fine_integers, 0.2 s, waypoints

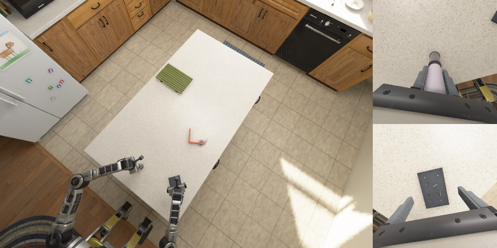R 615 -148 106, 12 13 -98, 77 -64 0, 110. L 557 184 149, 0 -1 -100, -54 -84 0, 34. Base. Camera 711 -116 1364, 26 14 -95, 58 -82 4
61455,-14834,10642,-27724,-12916,-2484,11000,55668,18386,14859,30110,-8800,38,3380,0,0,0

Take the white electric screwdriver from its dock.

60639,-15412,5642,-27724,-12920,-2479,11000,55668,18386,20859,30145,-8597,-40,2380,0,-1,0
